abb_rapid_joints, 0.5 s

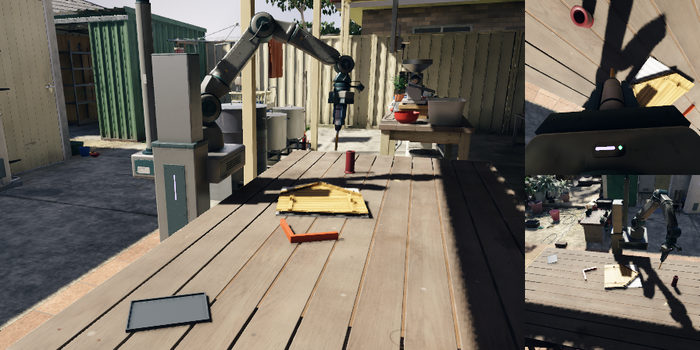R joints 50 34 -23 89 7 64 -26, 256 -497 237, -13 4 -99, -73 -68 6, 32. Torso joints 516. Base. Camera -1405 -669 451, 93 28 -25, 28 -96 -1
MoveAbsJ [50.5,34.1,-22.8,88.8,7.4,64.3,-26.3], vmax, fine, tool0;
g_MoveTo 31.7;
Set_torso [515.9];
Set_base [0.0,0.0,0.0];

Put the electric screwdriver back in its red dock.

MoveAbsJ [50.5,41.4,-17.7,71.9,11.8,69.1,-27.3], vmax, fine, tool0;
g_MoveTo 22.2;
